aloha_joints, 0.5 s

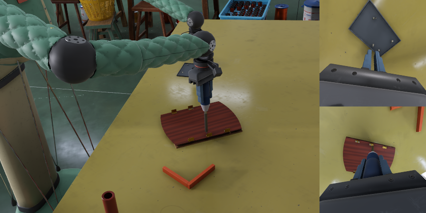R joints 79 27 -99 89 -102 77 -83, 820 -37 949, 2 -3 -100, -54 -84 1, 36. L joints 32 66 -54 97 66 -73 55, 670 541 824, 0 0 -100, -47 88 0, 9. Torso joints 841. Camera 1040 -1172 1655, -28 80 -54, 96 28 -9
[0.559, 1.152, -0.946, 1.691, 1.156, -1.283, 0.966, 0.08, 1.381, 0.467, -1.727, 1.550, -1.780, 1.343, -1.445, 0.32, 0.841]

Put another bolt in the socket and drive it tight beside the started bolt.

[0.559, 1.151, -0.946, 1.691, 1.156, -1.283, 0.966, 0.09, 1.376, 0.466, -1.728, 1.542, -1.783, 1.338, -1.450, 0.00, 0.841]
